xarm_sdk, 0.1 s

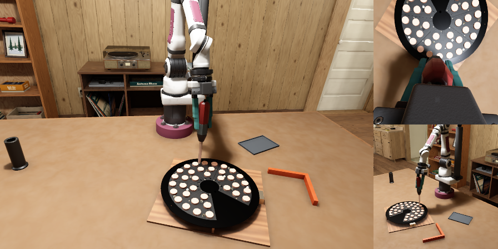R 304 53 181, 26 4 -96, 18 -98 1, 32. Camera 951 -117 520, -88 16 -46, 16 99 4
arm.set_servo_cartesian([304.2, 53.0, 180.8, 179.6, -15.3, 10.3])
arm.set_gripper_position(340)

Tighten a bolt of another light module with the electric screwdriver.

arm.set_servo_cartesian([304.2, 52.9, 180.8, 179.9, -15.3, 10.3])
arm.set_gripper_position(210)
